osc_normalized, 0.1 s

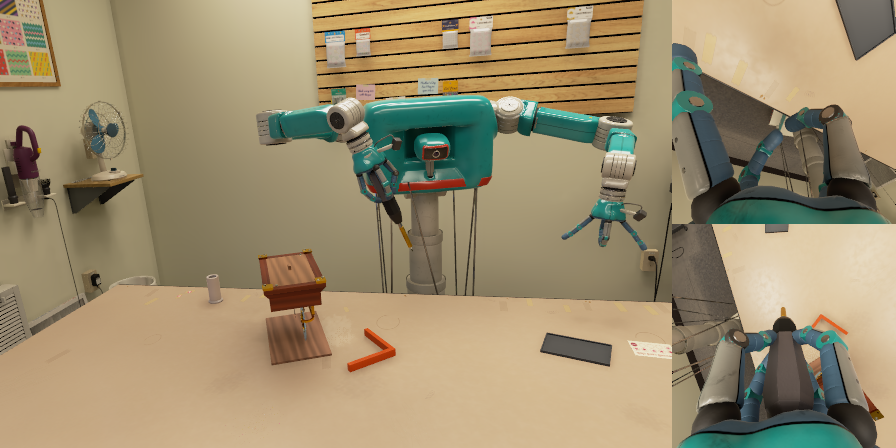R 500 -209 393, 1 40 -92, 22 -90 -39, 25, tips 0 -19 122, 19 0 122, 0 19 123, -17 0 122. L 454 376 198, 0 -12 -99, 89 -45 5, 9, tips 0 11 111, 96 0 109, 0 -11 111, -92 0 112. Base. Camera 1636 -368 643, -96 3 -27, 5 100 -7

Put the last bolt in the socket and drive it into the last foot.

[0.028, -0.128, 0.013, -0.039, 0.019, -0.036, 0.84, 0.000, 0.000, 0.000, 0.000, 0.000, 0.000, 0.000, 0.000, 0.000, 0.000, 0.000, 0.000, -0.002, 0.044, 0.005, 0.047, -0.002, -0.029, 0.86, 0.000, 0.000, 0.000, 0.000, 0.000, 0.000, 0.000, 0.000, 0.000, 0.000, 0.000, 0.000, 0.000, 0.000, 0.000]
